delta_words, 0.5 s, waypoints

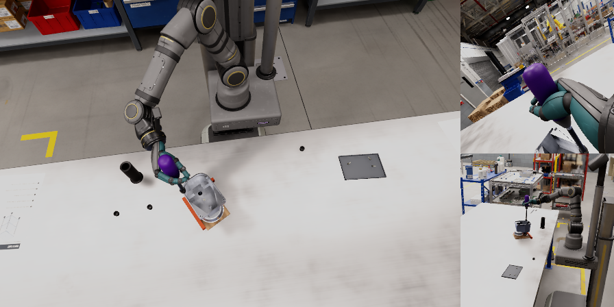R -137 588 244, 90 24 -36, -38 4 -92, 0, tips 13 38 103, 18 51 103, 4 41 104. Base. Camera 870, -4 89 46, 100 4 0

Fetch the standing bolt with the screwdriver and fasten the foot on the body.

R left 1 down 5 tipaway 0t499504499i500499500m500499499 B500500500
